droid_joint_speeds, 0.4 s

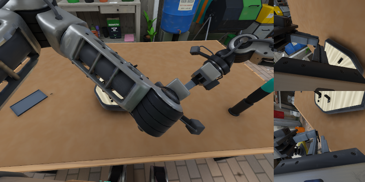R joints 102 58 -112 110 -38 61 -20, 354 -119 197, -29 69 -66, 66 -35 -66, 12. L joints 100 3 -104 129 -139 87 -11, 350 -86 202, 70 -31 -64, -29 69 -66, 2. Torso joints 376. Base. Head 4 50. Camera 117 5 485, 64 4 -77, 7 -100 0

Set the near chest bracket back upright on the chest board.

[-0.01, -0.01, 0.00, 0.00, 0.00, -0.01, 0.01, 1.00, 0.00, 0.00, 0.00, 0.00, 0.00, 0.00, 0.00, 1.00, 0.000, 0.000, 0.000, 0.000, 0.00, 0.00]
